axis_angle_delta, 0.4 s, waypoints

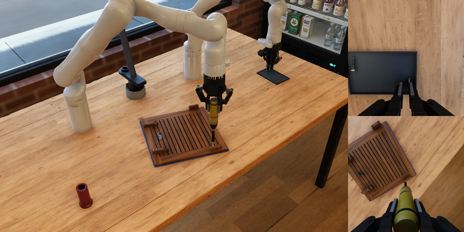R 571 -2 999, 0 2 -100, 80 60 2, 33. L 293 680 797, 0 0 -100, -100 8 0, 11. Camera 1337 -752 1770, -64 47 -61, 62 79 -4

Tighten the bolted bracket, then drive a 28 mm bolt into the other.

right position: 0.0 0.1 -0.4; gripper: 2.3
left position: 0.4 0.0 -0.5; rotation: 0.91 -0.41 0.10 0.1
